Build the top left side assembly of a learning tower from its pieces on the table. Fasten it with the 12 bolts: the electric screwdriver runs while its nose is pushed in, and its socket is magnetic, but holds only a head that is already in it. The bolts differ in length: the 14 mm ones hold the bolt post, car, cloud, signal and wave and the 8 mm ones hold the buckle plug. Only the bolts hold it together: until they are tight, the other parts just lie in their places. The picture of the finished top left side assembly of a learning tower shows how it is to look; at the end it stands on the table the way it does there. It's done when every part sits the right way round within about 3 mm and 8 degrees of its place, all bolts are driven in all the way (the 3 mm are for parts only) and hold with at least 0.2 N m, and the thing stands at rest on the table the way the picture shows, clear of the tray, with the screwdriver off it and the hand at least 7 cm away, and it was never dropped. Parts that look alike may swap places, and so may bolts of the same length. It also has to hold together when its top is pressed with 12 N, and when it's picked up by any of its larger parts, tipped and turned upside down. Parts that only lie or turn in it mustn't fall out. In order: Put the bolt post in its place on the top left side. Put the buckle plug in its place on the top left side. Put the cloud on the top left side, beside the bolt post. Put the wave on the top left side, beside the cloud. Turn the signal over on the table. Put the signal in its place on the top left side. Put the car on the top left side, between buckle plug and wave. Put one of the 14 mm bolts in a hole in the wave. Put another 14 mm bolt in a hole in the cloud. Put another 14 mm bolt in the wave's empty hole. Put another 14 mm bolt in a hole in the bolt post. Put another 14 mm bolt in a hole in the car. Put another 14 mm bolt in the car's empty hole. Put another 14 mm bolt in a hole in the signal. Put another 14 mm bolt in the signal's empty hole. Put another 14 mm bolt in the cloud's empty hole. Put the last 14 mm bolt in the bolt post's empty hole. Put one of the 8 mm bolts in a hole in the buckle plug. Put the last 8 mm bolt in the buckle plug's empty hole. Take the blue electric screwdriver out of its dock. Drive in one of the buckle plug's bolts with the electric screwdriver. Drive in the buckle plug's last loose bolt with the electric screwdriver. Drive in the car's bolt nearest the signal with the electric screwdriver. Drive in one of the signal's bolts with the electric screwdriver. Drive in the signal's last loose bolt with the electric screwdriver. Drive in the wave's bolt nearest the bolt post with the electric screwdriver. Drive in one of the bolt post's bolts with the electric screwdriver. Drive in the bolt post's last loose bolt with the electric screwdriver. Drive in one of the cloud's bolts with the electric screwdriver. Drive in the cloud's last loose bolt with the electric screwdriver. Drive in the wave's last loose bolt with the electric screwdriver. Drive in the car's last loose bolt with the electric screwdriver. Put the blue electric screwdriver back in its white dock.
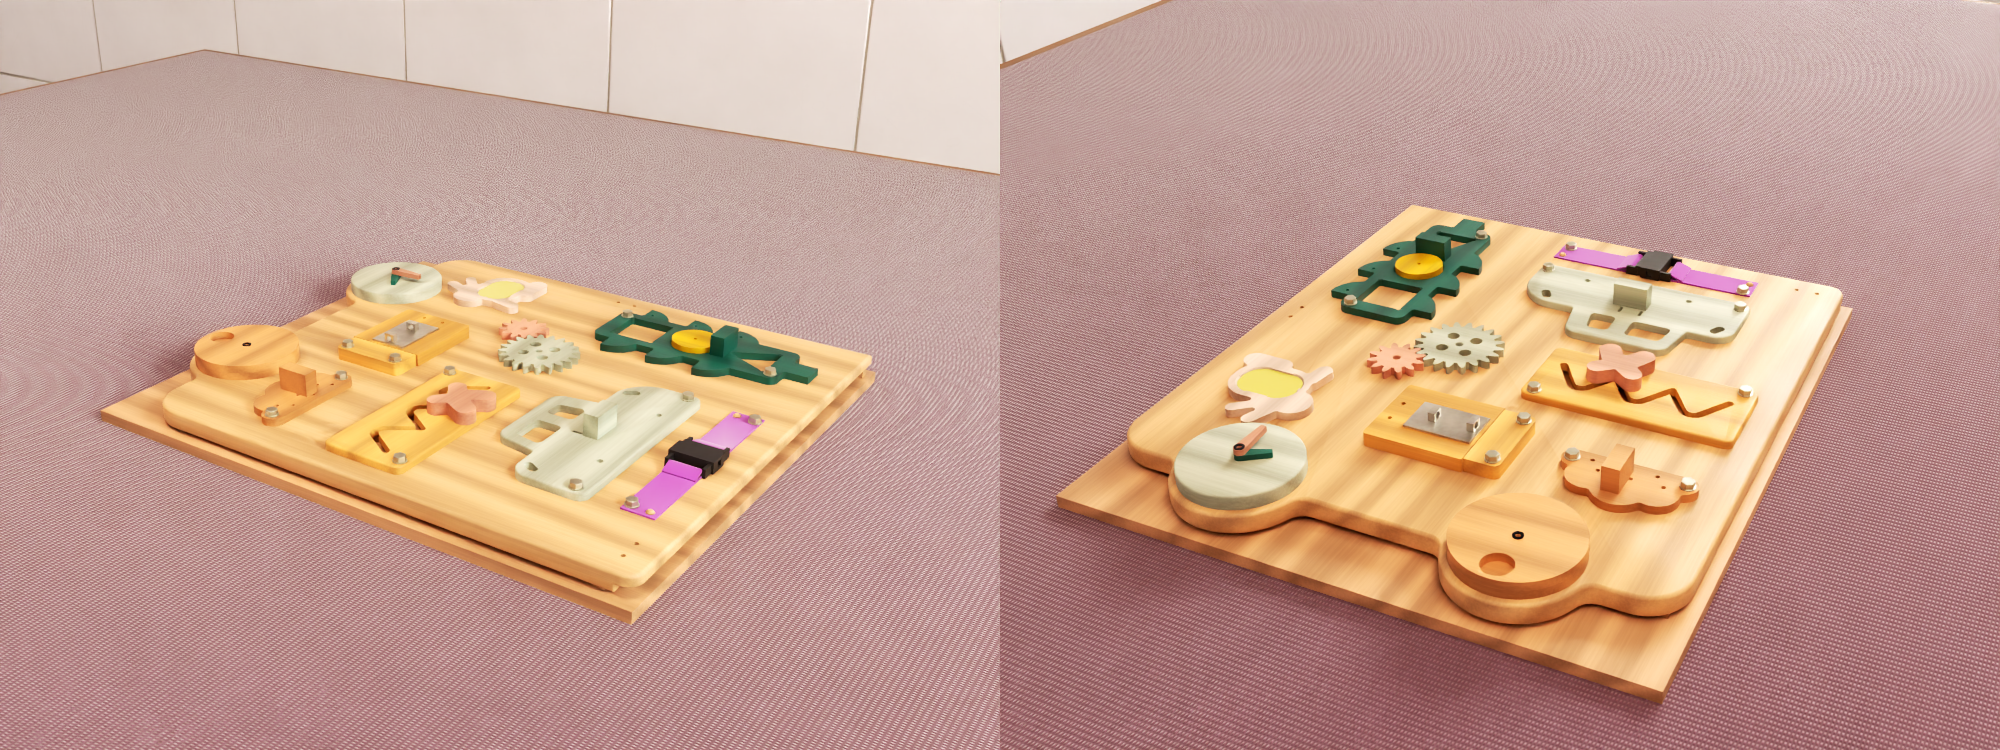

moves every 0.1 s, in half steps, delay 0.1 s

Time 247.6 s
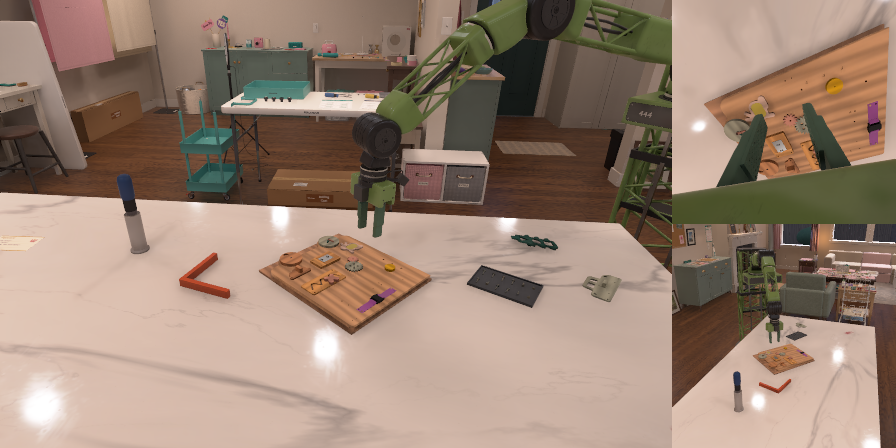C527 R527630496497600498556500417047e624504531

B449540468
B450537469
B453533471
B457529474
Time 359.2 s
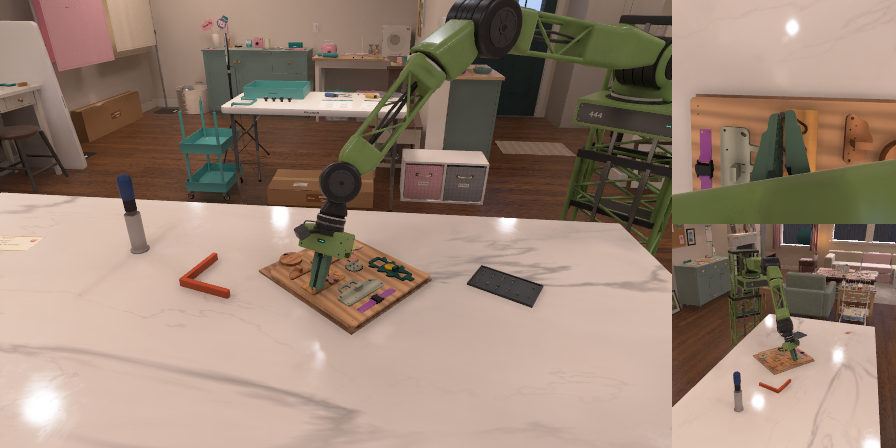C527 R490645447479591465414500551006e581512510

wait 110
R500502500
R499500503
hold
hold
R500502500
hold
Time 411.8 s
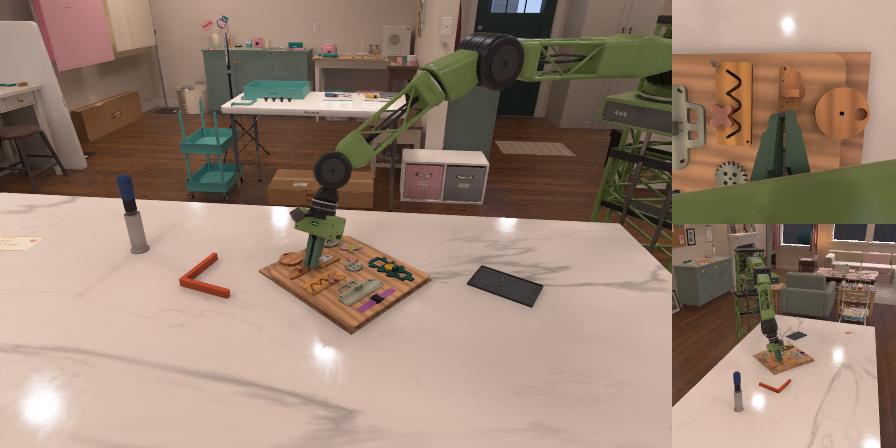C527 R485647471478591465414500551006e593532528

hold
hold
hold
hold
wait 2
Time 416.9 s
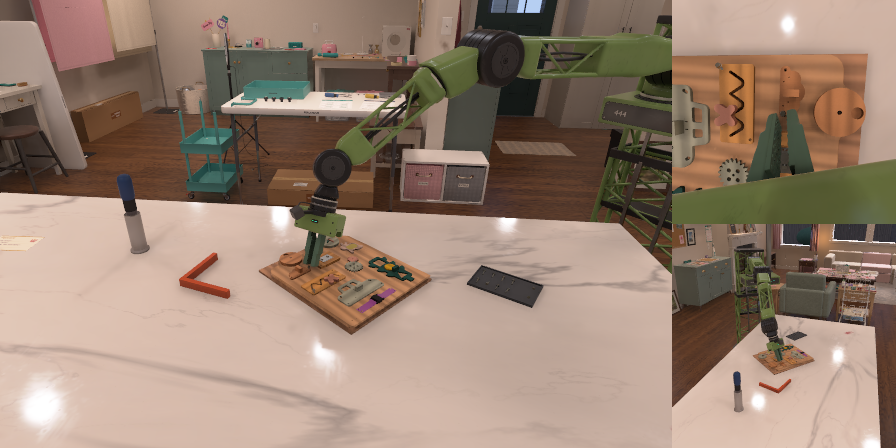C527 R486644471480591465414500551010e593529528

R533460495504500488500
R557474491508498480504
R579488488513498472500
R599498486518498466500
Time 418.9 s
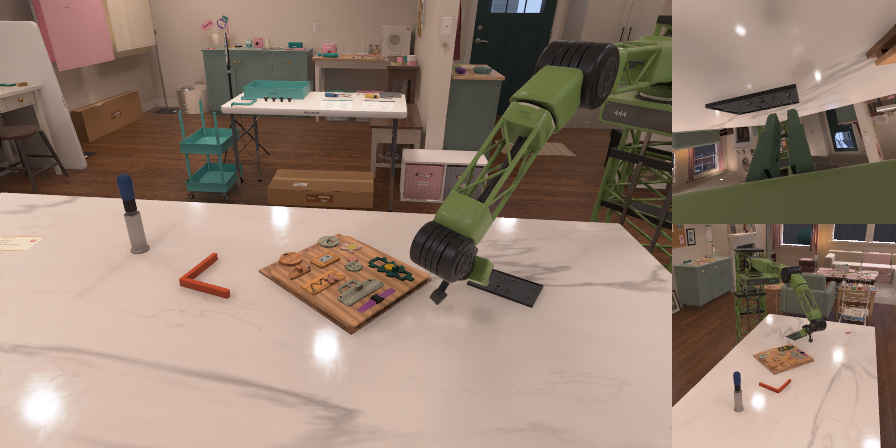C527 R584640457551558564421502562011e623535477

R516508499511498498500
hold
hold
hold
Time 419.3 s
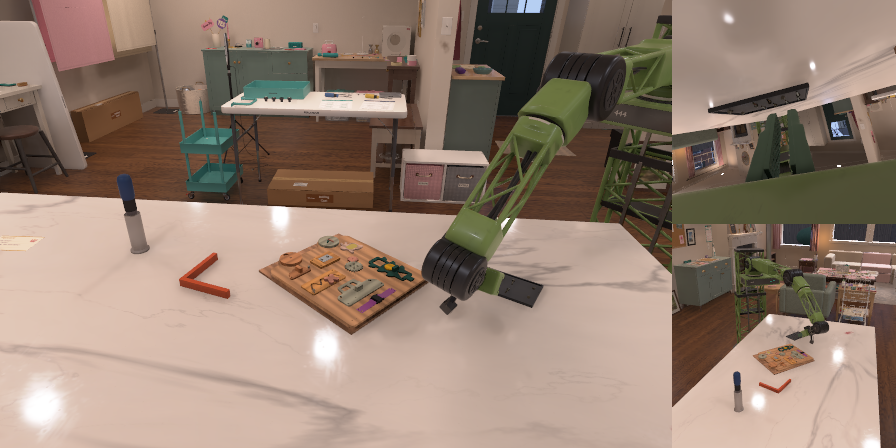C527 R586641457551554567421500561011e624538475

hold
hold
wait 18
R503504505
R509506511
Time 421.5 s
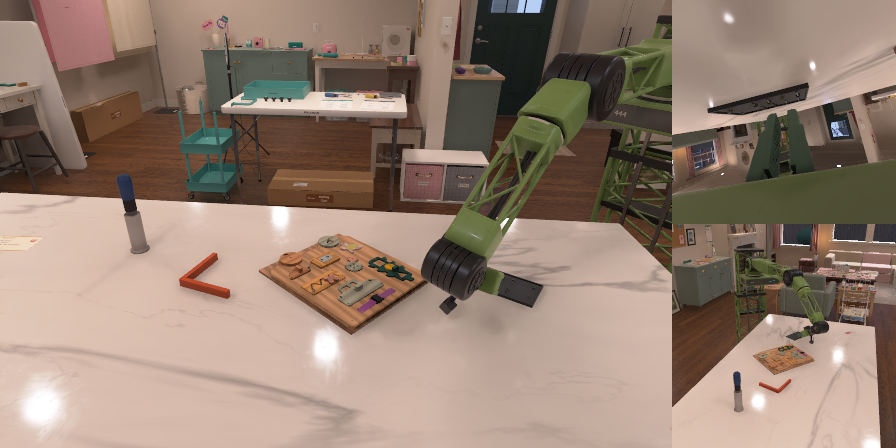C527 R587641457551554567421500561011e624538476

R515512519
R520516525
R521516527
R518514524
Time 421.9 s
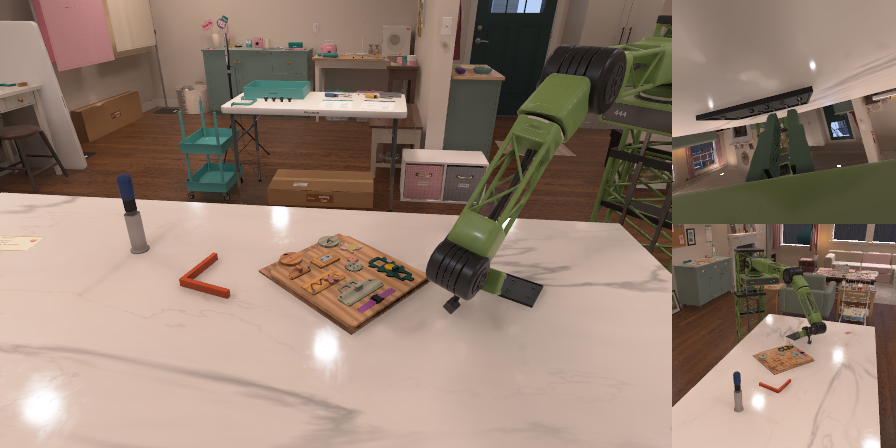C527 R591644462551554567421500561011e624533476

R514516517
R508516512
R504512507
R502508503
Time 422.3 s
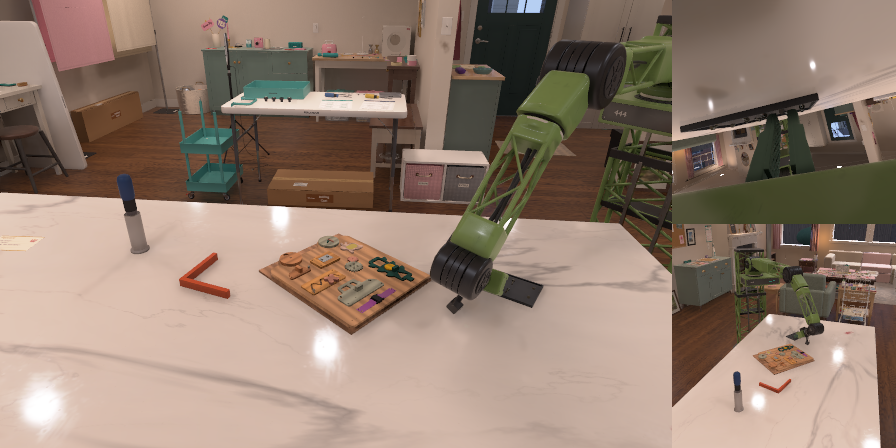C527 R593647465551554567421500561011e623533477

hold
R500502500
hold
R500502500498500501489
hold
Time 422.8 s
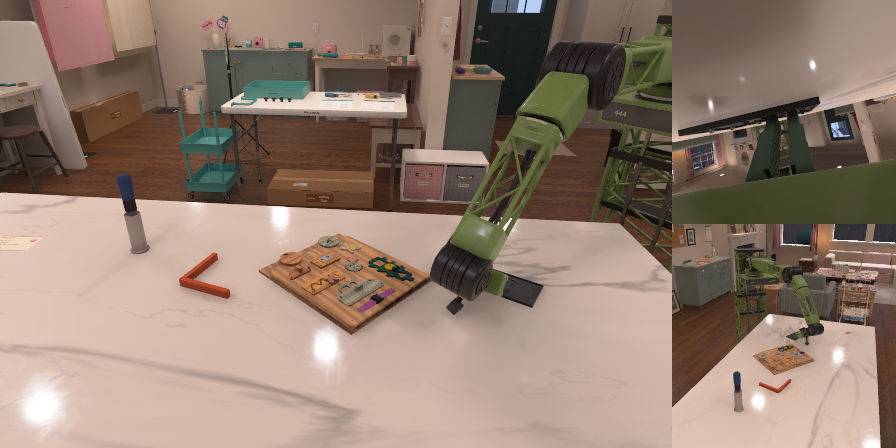C527 R593648465551554566421500561007e623533477

hold
hold
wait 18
R500498500
R500492500
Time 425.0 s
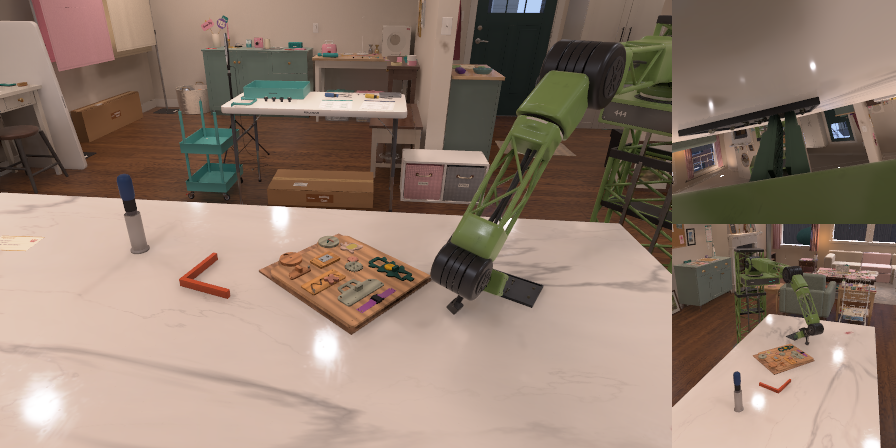C527 R593648465551555566421500561006e623532477

R500480500
R497464499
R488456501494502502500
R471462500483504504500
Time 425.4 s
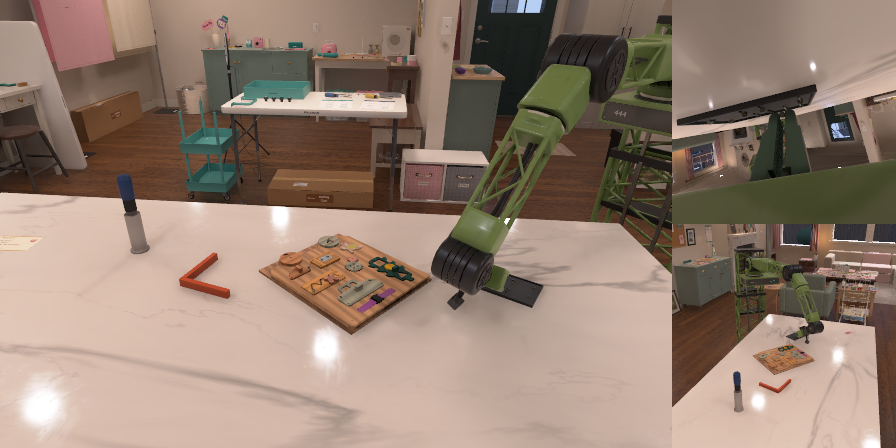C527 R592642465551555566421500561006e623525478

R450476500473506506500
R423486501462510511500
R406494503452512515500
R396496503448510520500
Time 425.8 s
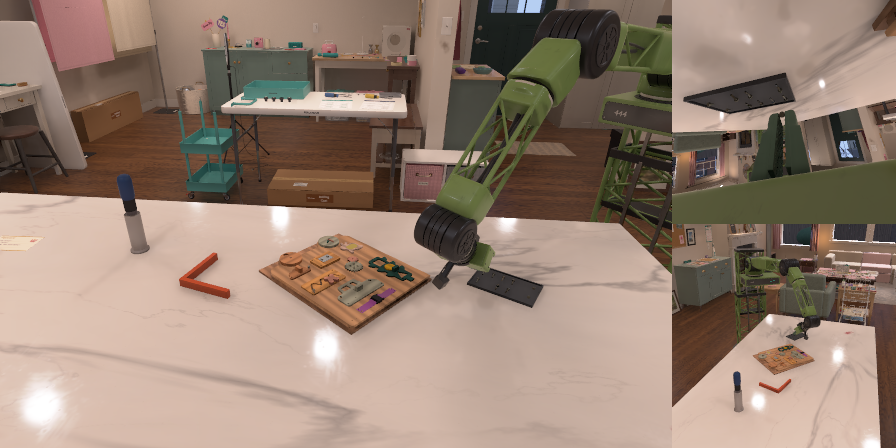C527 R579638466550572548424510564006e616515489

R393500502451510524500
R390498504453510527500
R390500509456510527500
R392502505458508531500
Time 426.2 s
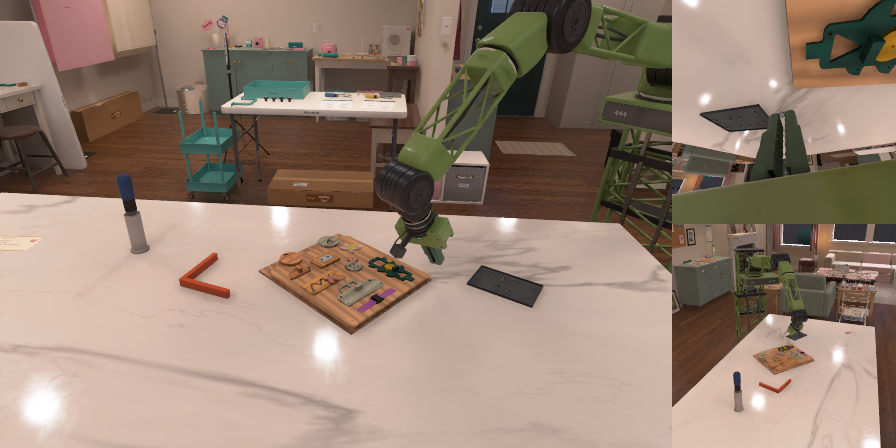C527 R556637467538591516426520564006e608506504

R394502504463508535500
R393500502466508535500
R391498503470508537500
R392500508474508539500
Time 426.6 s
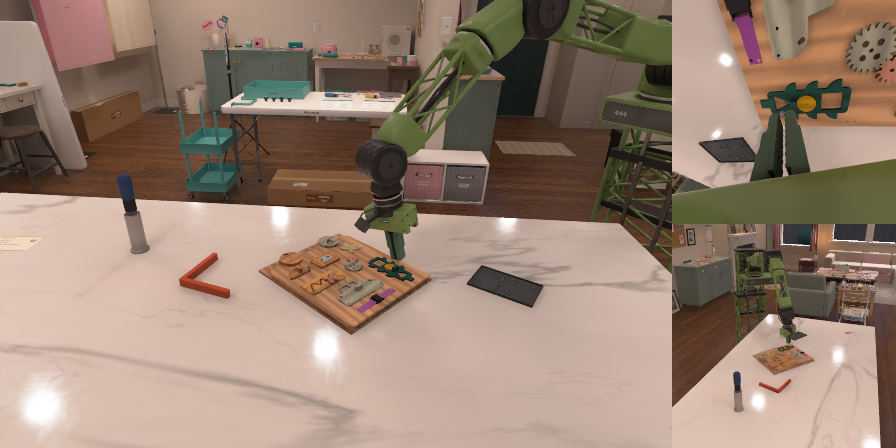C527 R533638468516598489425519563006e603502515

R393500509476508540500
R394502511481508539500
R404510507484508537500
R422522502488506529500
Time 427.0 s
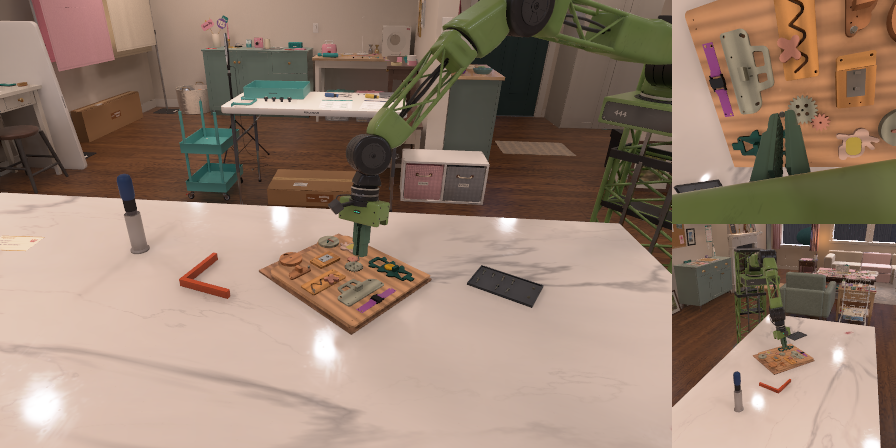C527 R510638470487596474425508566006e600504522

R445530501493506522500
R469528501497504514500
R487516499498502508500
R497508499
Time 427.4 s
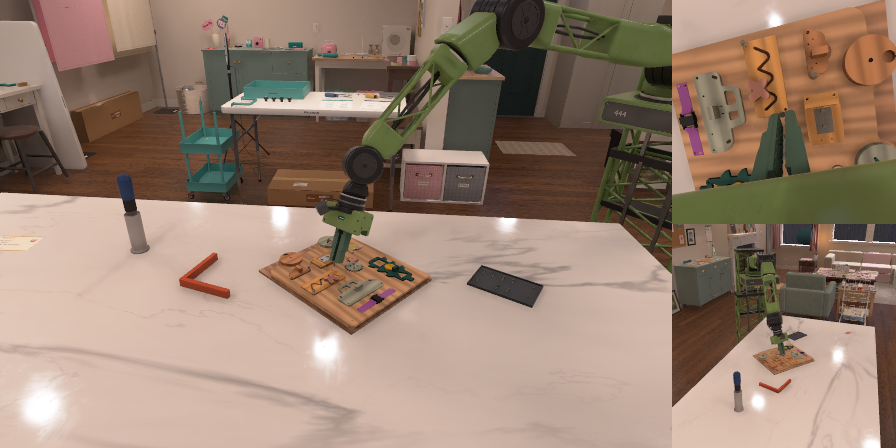C527 R500643470473592471426500568006e598510523

hold
hold
hold
hold
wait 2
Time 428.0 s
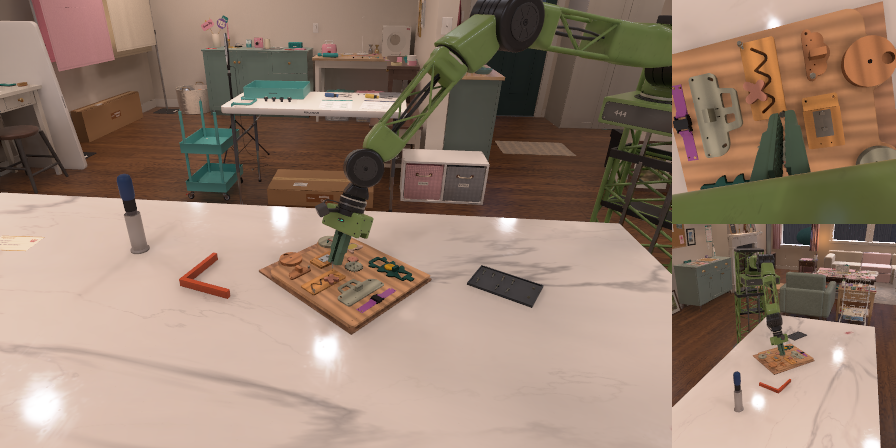C527 R500644470472591470427500568006e598510523

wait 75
R499502498
R499506498
R499508498
R500506500
R500506500
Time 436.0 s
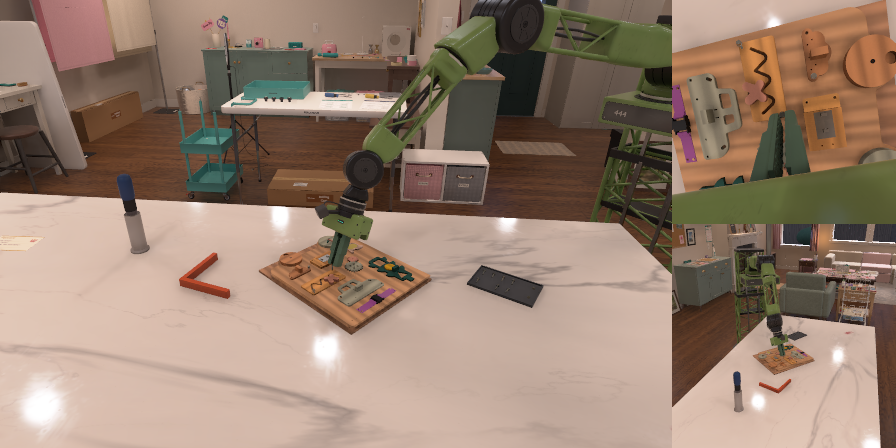C527 R499645470472591470427500568006e598512523

hold
R500504500
R500504500
R500506500
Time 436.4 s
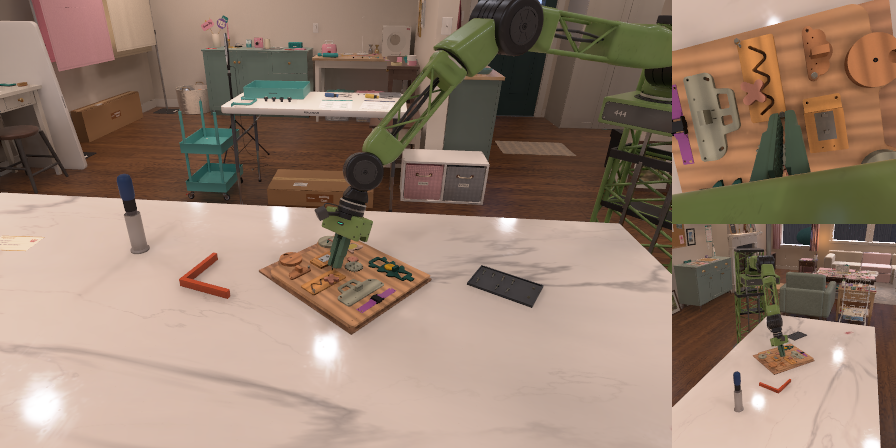C527 R499646470472591470427500568006e598512523

hold
R500502500
R500504500
R500506500
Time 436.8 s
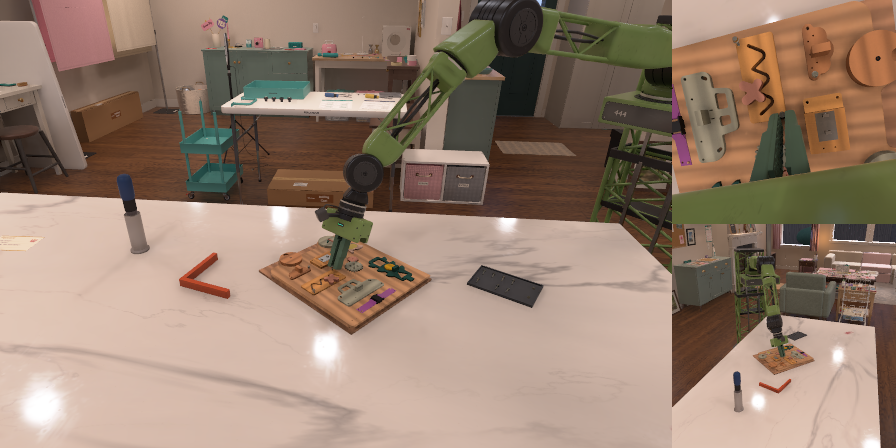C527 R499647470472591470427500568006e598513522

R500504500
R500504500
hold
hold
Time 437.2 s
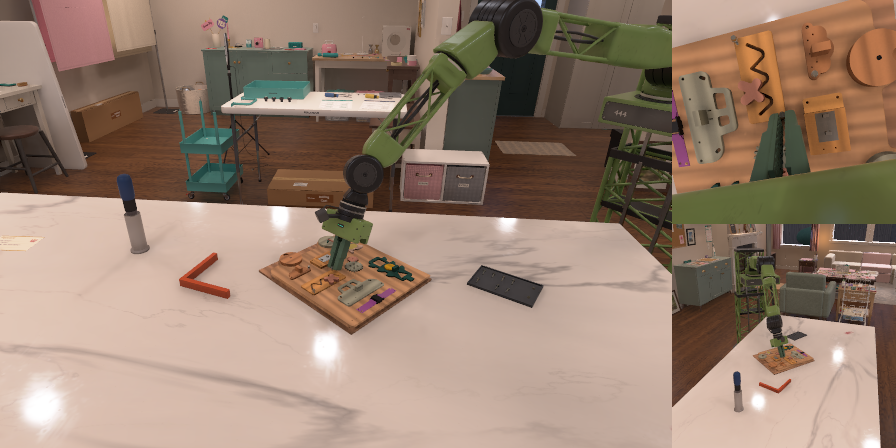C527 R499647470472591470427500568006e598513523

hold
R500506500
hold
hold
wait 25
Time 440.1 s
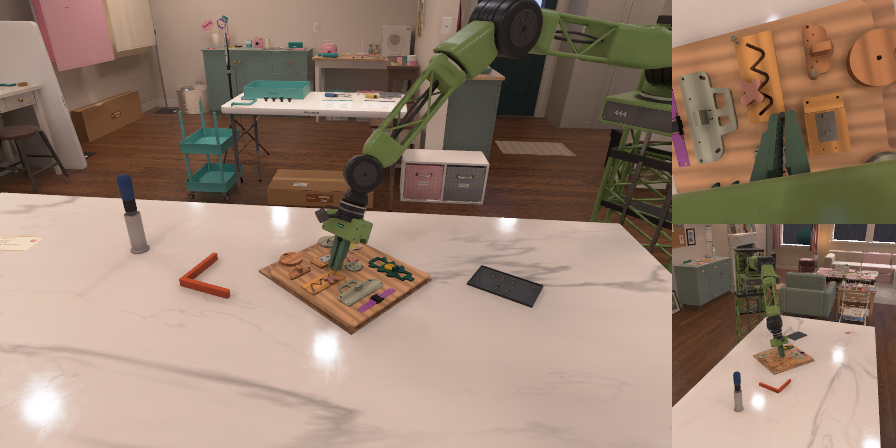C527 R499647470472591470427500568006e598513523

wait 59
R500504500
R500502500
R500498500
hold
R500498500500500500514
R500500500500500500503
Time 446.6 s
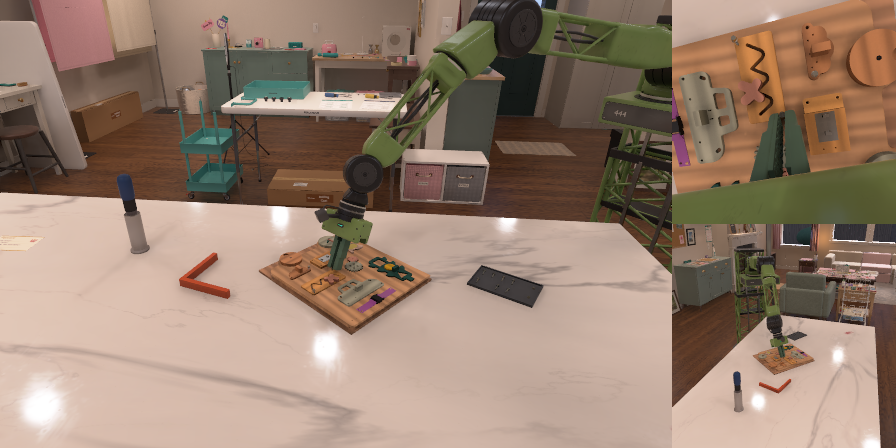C527 R499647470472591470427500568006e598513523

R500500500
R500492500
R501482502
R507468500498502497500
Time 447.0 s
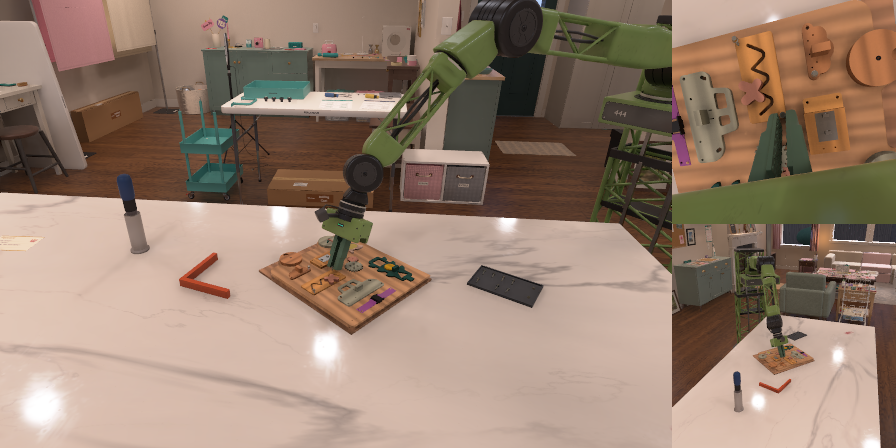C527 R499646470472591470427500568008e598511523

R516460499496506493503
R528464498490516485500
R543474500483524475500
R560492500479532466500
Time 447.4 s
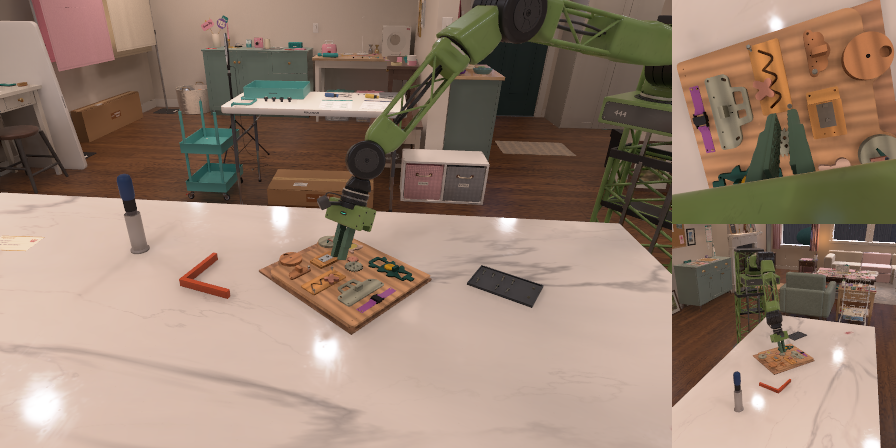C527 R504638470477592467433510574011e599503524

R572500500475540459500
R577502499472542454500
R576502502472542454500
R575500505473542453500
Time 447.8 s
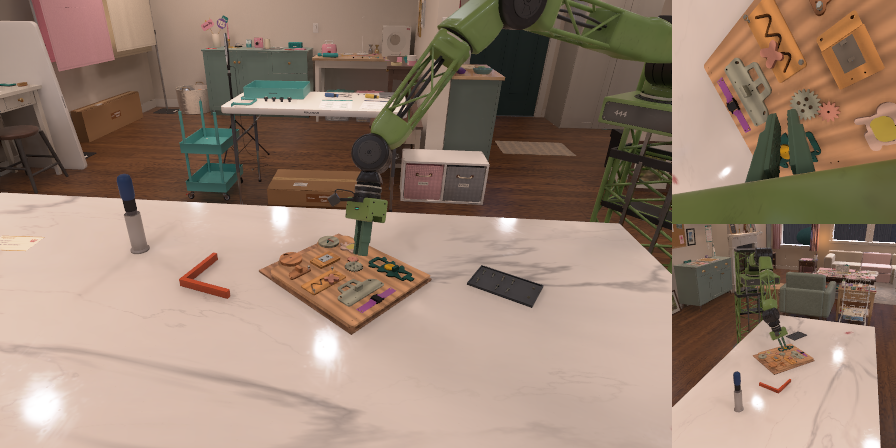C527 R519638470493589454465541584011e599497528

R576498502473544453500
R573498501473544453500
R572498500473544453500
R572496500474544455500
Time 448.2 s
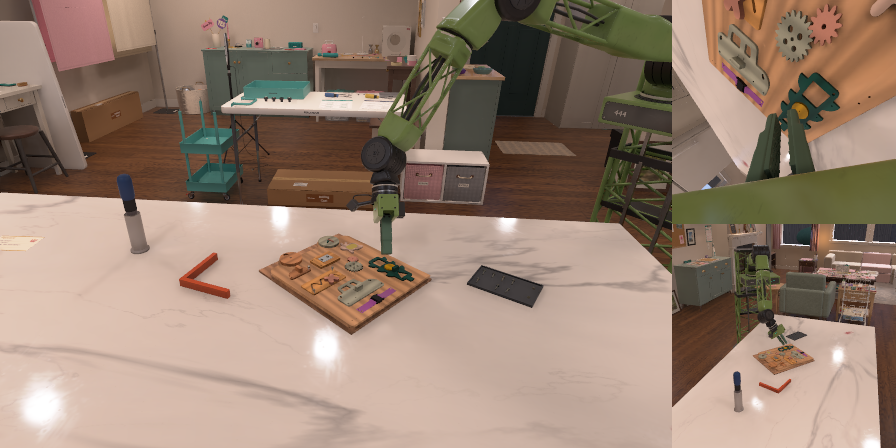C527 R536637470503578438511561578011e598494533

R573494501476544454500
R574494503476544454500
R573496504476546454500
R571496505477546455500
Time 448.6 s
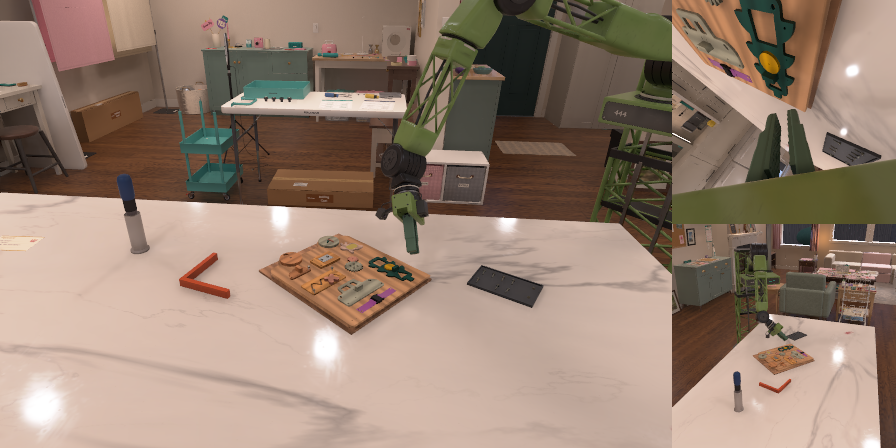C527 R552636471503564423556562555011e598491535

R571498505480546456500
R568500505483548456500
R568502505484548458500
R570502508483548461500
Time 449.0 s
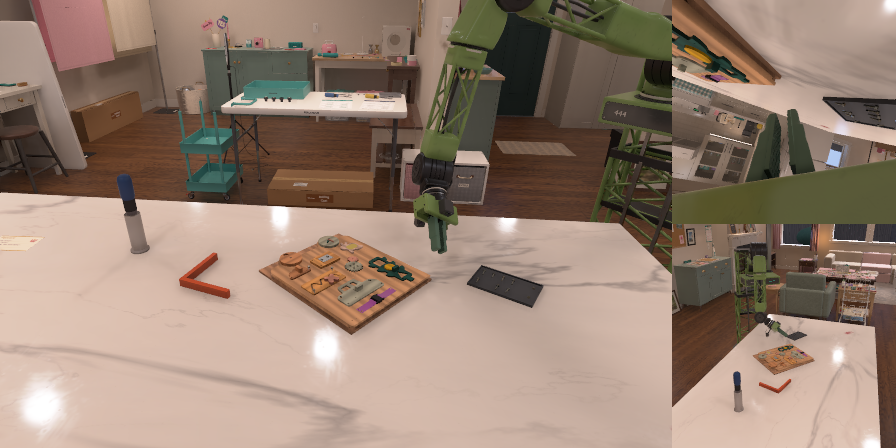C527 R567635471493553415588544520011e599490534

R572504510487550463500
R570504508489548466500
R569506506492546470500
R569508509494546473500
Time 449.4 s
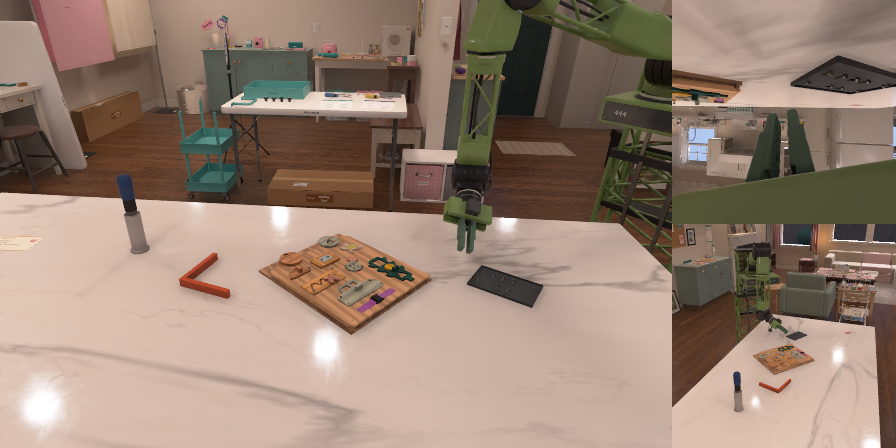C527 R583636473475549417597518481011e602489526

R572510510496544476500
R562514509499538481500
R551520507501530487500
R536520503500520493500
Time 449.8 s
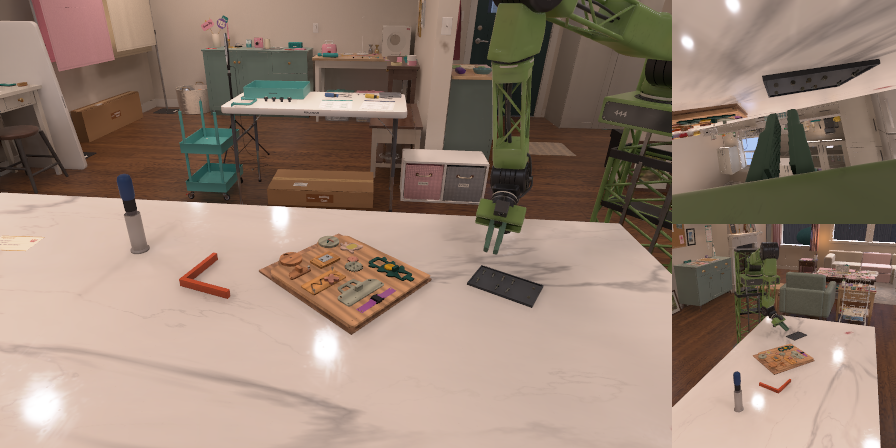C527 R596638476458553426588502452011e607491513

R521516503501512497500
R511510502502506499500
hold
R499500498
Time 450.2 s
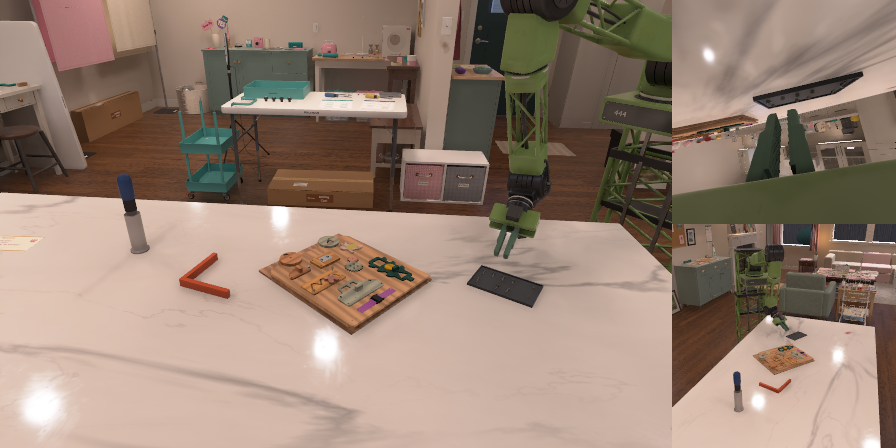C527 R601641476454554430583500445011e609494509

hold
hold
hold
hold
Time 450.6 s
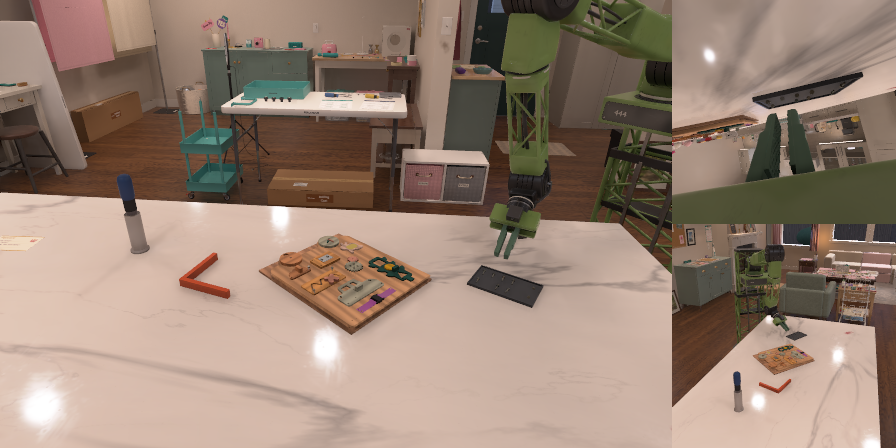C527 R601641476454554430584500445011e609494509

hold
hold
hold
hold
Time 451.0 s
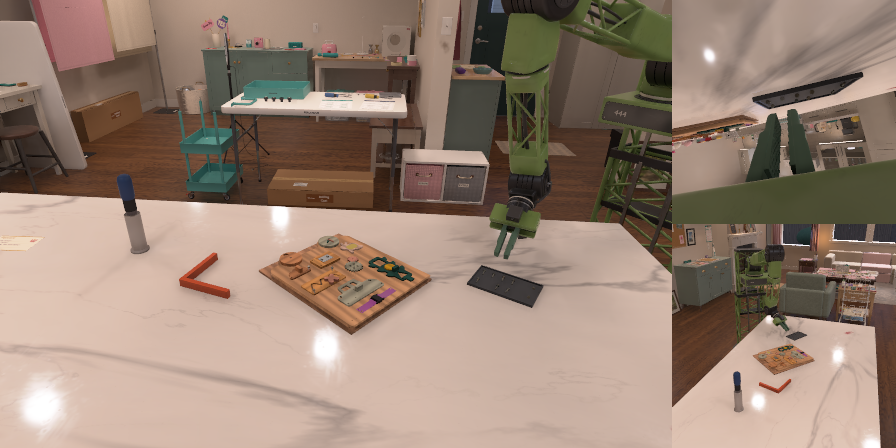C527 R601641476454554430584500445011e609494509

hold
hold
hold
hold
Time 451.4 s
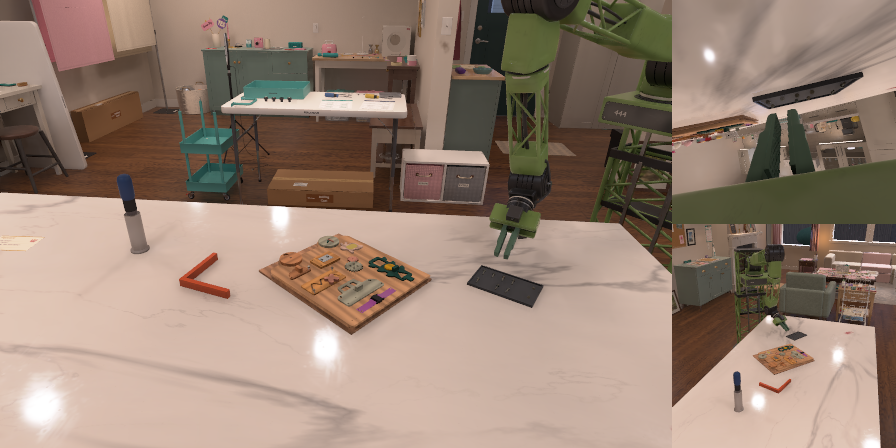C527 R601641476454554430584500445011e609494509

hold
hold
hold
hold
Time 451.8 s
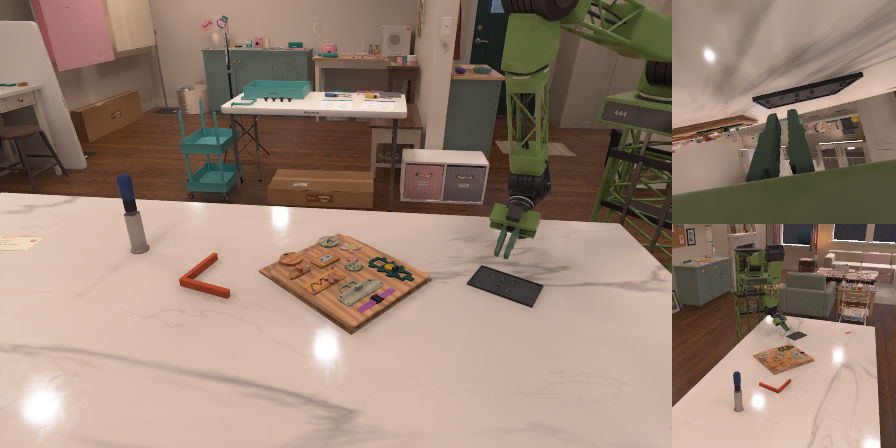C527 R601641476454554430584500445011e609494509

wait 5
R498502497
R494504492
R489510483
R483514475499500498500
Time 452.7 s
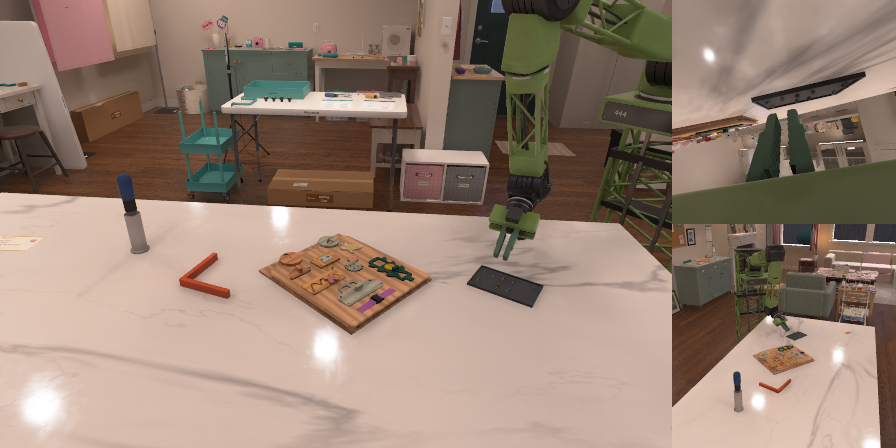C527 R599642474454554430584500445011e609494508

R480516470
R480516470500502500500
R484516477
R490516485
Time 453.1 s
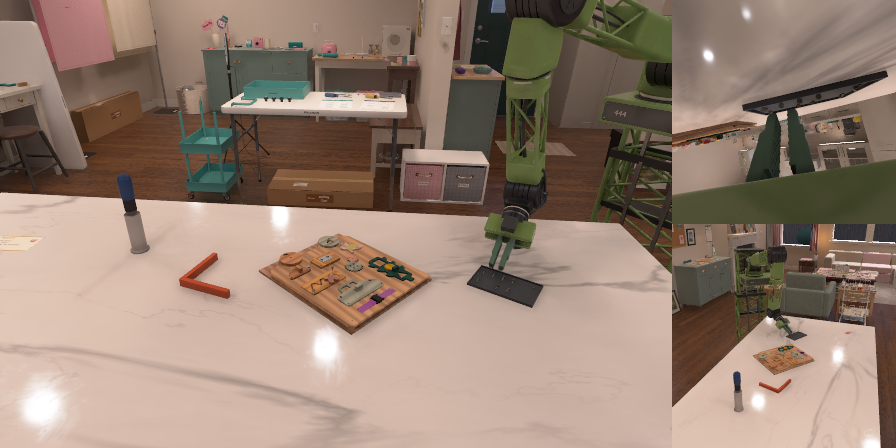C527 R595646468454554430583500445011e611497504

R493512493
R497508495
hold
R500502500
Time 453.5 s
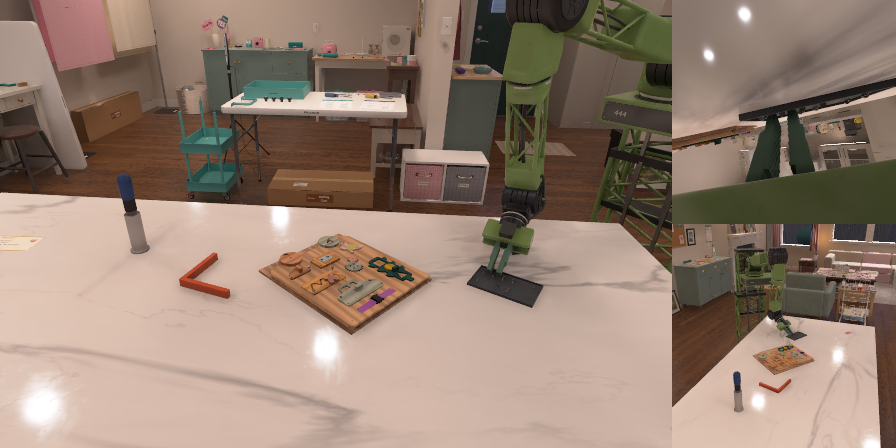C527 R594648467453554430583500444011e611499503

R500502500
R500502500500500500489
hold
hold
hold
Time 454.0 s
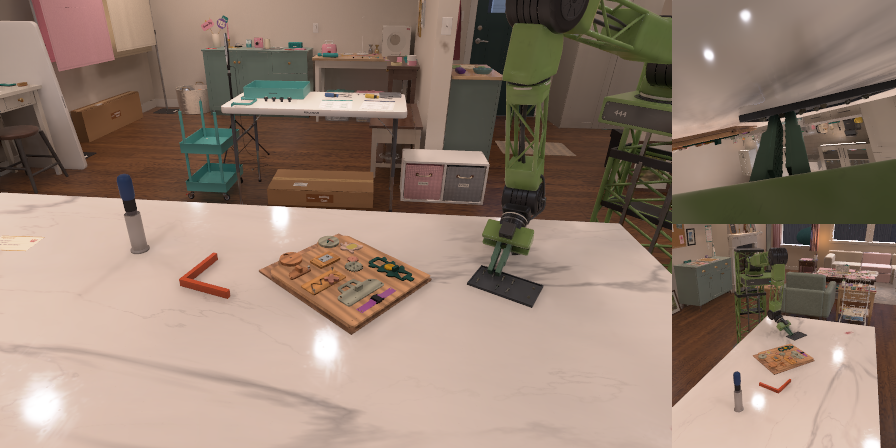C527 R594648467453554430583500444006e610499503

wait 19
R500498500
R500492500
R497476499
R496462501500498500500
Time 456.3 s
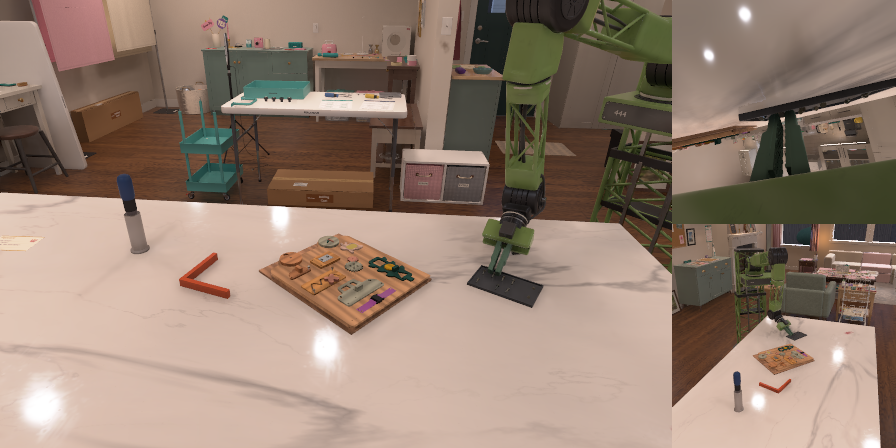C527 R594647467453554430583500444006e611497503

R487458502499494498500
R475464502497488499500
R458474502497478502500
R443486502497466507500
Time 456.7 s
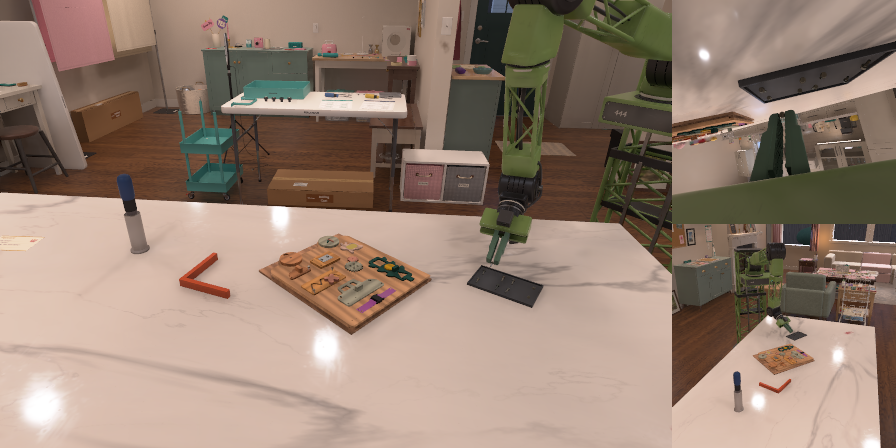C527 R590638467458553427587499450006e609489511

R430492504499458510500
R422496506502452513500
R421496508506450520500
R421498508511448527500
